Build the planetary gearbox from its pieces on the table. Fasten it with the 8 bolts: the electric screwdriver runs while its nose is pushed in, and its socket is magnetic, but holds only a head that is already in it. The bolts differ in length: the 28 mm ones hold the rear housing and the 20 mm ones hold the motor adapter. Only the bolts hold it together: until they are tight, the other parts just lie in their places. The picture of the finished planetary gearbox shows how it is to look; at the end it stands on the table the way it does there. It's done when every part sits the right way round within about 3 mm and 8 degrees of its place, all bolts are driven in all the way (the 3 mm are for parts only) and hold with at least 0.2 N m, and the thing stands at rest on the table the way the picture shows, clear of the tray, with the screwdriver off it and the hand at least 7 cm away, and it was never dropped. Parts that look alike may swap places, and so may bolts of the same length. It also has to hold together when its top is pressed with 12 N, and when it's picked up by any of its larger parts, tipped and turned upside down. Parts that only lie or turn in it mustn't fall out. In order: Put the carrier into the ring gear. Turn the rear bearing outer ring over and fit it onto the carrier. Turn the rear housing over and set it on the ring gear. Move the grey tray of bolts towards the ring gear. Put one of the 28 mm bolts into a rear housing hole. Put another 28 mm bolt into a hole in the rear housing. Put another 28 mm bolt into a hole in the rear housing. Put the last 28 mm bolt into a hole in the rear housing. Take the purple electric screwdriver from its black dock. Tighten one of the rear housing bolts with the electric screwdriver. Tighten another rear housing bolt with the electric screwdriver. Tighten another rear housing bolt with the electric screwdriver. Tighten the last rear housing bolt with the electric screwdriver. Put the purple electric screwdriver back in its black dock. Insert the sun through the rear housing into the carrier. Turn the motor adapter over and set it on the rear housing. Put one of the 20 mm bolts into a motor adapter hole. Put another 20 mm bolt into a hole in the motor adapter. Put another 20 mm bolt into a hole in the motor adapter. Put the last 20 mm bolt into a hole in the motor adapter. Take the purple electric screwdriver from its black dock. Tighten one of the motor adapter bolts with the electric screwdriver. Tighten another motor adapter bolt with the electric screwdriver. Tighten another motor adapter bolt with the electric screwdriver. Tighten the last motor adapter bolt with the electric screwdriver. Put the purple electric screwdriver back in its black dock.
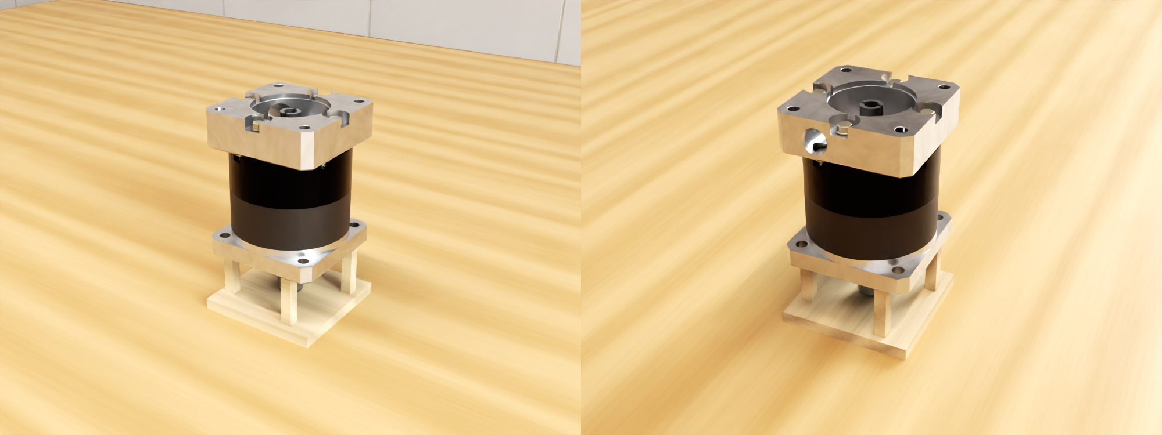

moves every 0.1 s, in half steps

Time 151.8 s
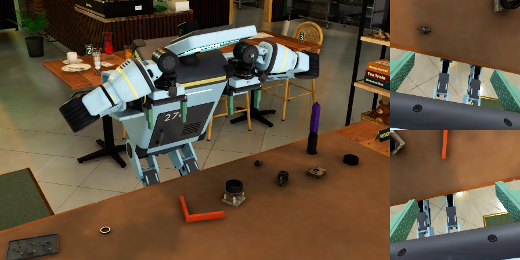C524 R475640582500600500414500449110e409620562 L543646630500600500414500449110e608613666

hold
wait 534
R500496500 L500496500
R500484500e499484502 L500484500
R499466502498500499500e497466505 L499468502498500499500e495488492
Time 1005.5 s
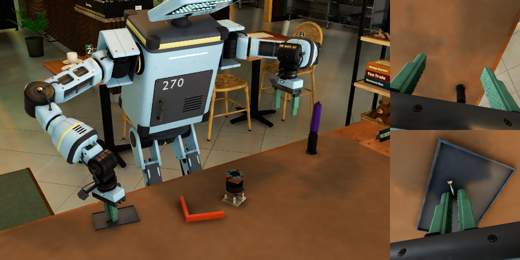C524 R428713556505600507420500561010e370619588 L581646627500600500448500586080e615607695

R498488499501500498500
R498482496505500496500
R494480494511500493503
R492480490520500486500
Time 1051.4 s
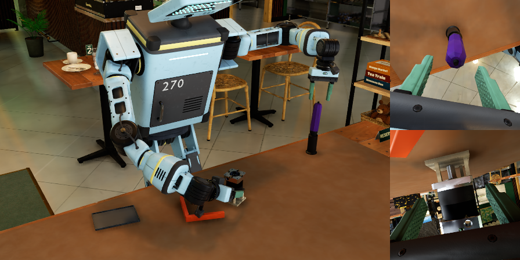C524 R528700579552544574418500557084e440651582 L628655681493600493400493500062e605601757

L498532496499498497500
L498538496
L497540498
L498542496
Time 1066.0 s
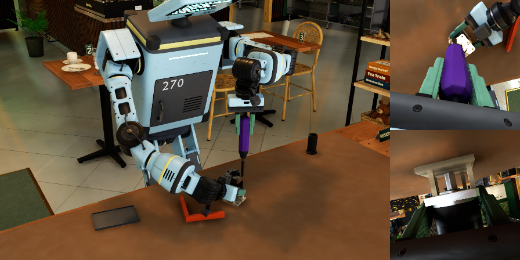C524 R534705587551543574418500557060e444653584 L538646579500600499400500499032e579602644

hold
hold
hold
hold
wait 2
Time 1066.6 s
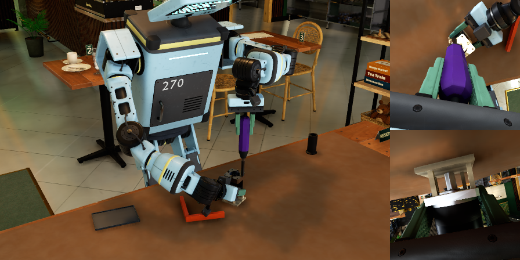C524 R534705587551543574418500557060e444653584 L538646579500600499400500499032e579602644

hold
hold
hold
hold
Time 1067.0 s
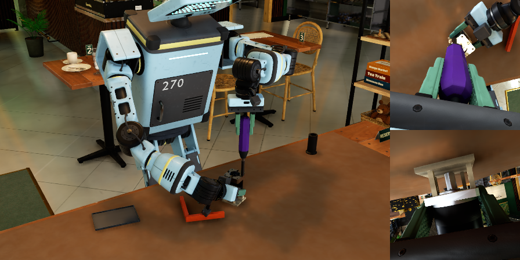C524 R534705587551543574418500557060e444653584 L538646579500600499400500499032e579602644

hold
hold
hold
hold
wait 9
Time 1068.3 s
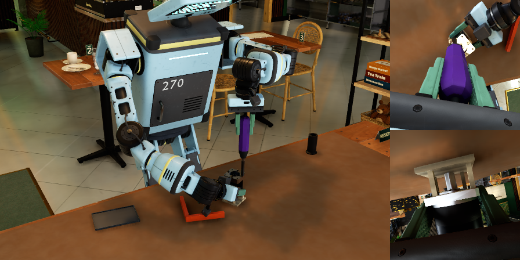C524 R534705587551543574418500557060e444653584 L538646579500600499400500499032e579602644

hold
hold
hold
hold
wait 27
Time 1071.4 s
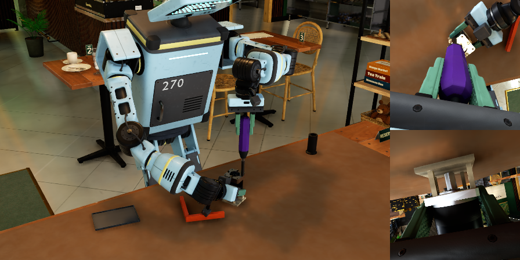C524 R534705587551543574418500557060e444653585 L538646579500600499400500499032e579602644

hold
hold
hold
hold
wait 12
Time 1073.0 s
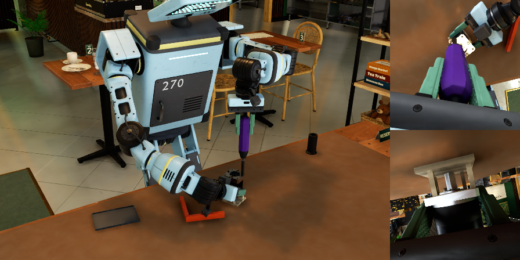C524 R534705587551543574418500557060e444653585 L538646579500600499400500499032e579602644

hold
hold
hold
hold
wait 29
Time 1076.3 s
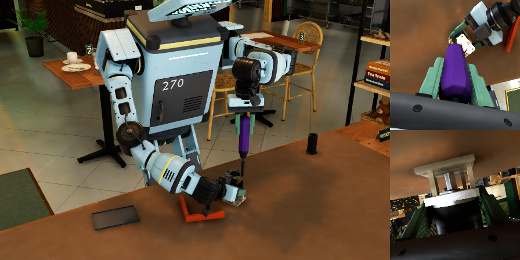C524 R534705587551543574418500557060e444653585 L538646579500600499400500499032e579602644

hold
hold
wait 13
L500498504
L499498506
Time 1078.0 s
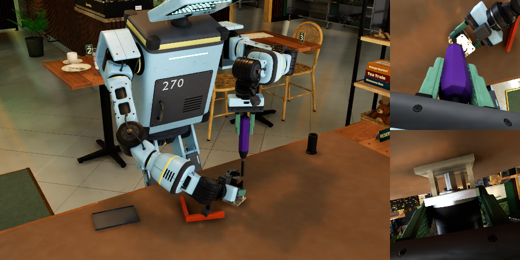C524 R534705587551543574418500557060e444653585 L538646579500600499400500499032e579602644

L499498506
L499498506498500499500
L499500509
L500500507
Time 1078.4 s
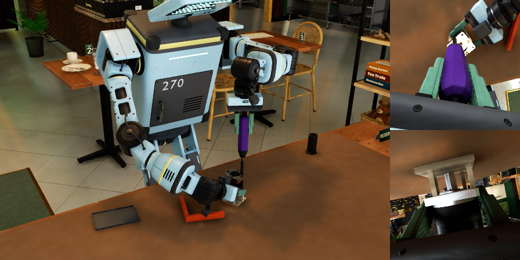C524 R534705587551543574418500557060e444653585 L538647581501600498400501499032e581603645

L500500504
hold
L498500499
hold
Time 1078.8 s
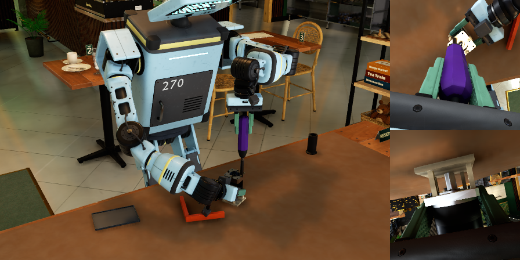C524 R534705587551543574418500557060e444653585 L538647581501600499400501499032e581603645

hold
hold
hold
hold
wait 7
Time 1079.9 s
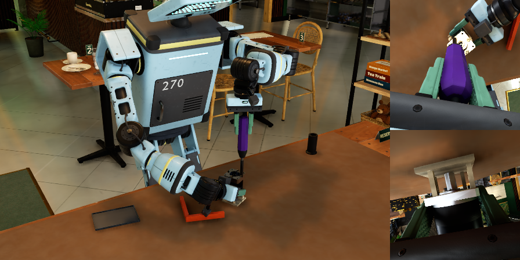C524 R534705587551543574418500557060e444653585 L537647581501600499400501499032e581603645

hold
hold
hold
hold
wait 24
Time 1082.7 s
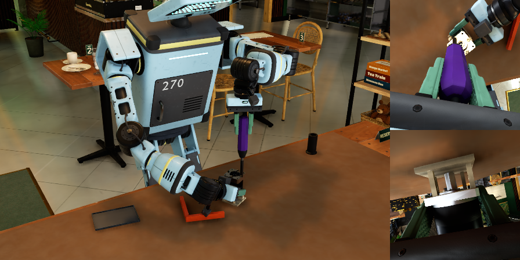C524 R534705587551543574418500557060e444653585 L537647581501600499400501499032e581603645

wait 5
L500496500
L500494500499500502500
L498494499
hold
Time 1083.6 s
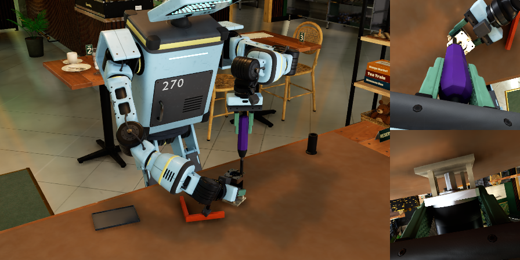C524 R534705587551543574418500557060e444653585 L537647581500600498400500499032e581603645

hold
hold
hold
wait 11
L502500501
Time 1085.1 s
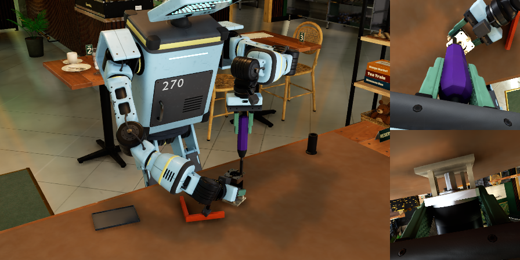C524 R534705587551543574418500557060e444653585 L537647581500600498400500499032e581603645

L501502503
L499504502
L498504499
hold
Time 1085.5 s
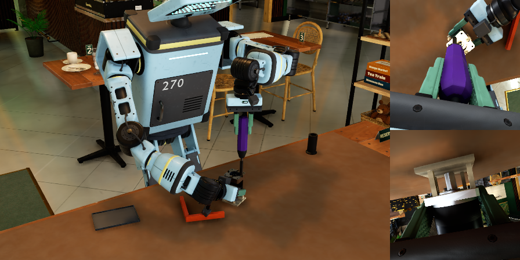C524 R534705587551543574418500557060e444653585 L537647582500600498400500499032e581603645

L500504500
L500502500
L498504499
L498506499
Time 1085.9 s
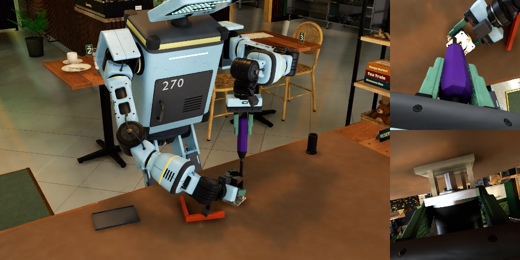C524 R534705587551543574418500557060e444653585 L537648582500600498400500499032e581604645

L498506499
L500508500
L500508500
L500508500
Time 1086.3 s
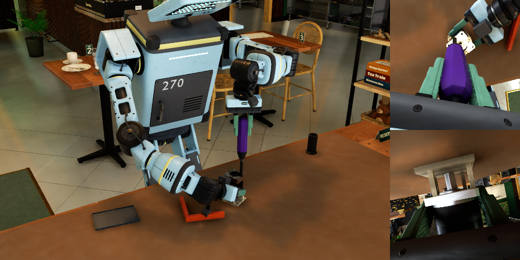C524 R534705587551543574418500557060e444653585 L537648582501600498400501499032e581604645

L499510497
hold
L498508499
hold
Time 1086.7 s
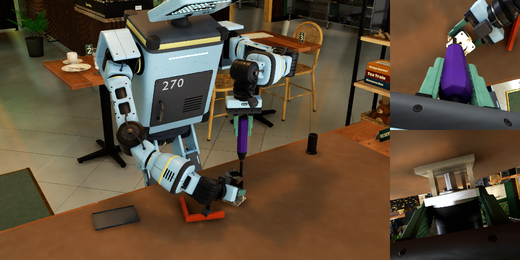C524 R534705587551543574418500557060e445653585 L537649581501600498400501499032e581604645

L500508500
hold
hold
hold
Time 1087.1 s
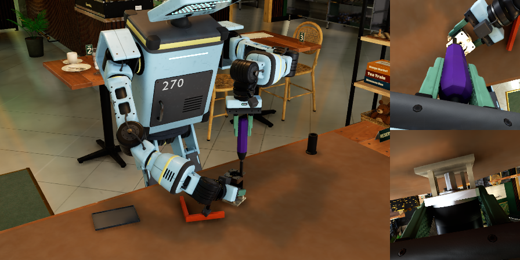C524 R534705587551543574418500557060e444653585 L537649582501600498400501499032e581604645

hold
hold
hold
hold
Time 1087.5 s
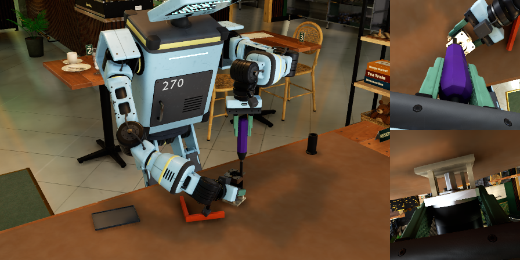C524 R534705587551543574418500557060e444653585 L537649582501600498400501499032e581604645

hold
hold
L500508500
hold
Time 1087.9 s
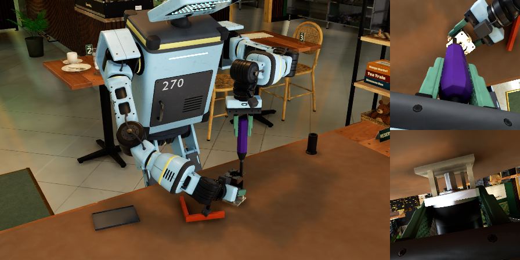C524 R534705587551543574418500557060e444653585 L537649582501600498400501499032e581604645

hold
hold
L500508500
L502508501
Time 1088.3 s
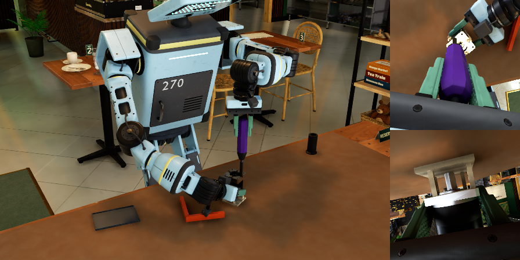C524 R534705587551543574418500557060e444653585 L537649582501600498400501499032e581604645

hold
hold
L500508500
L498508499
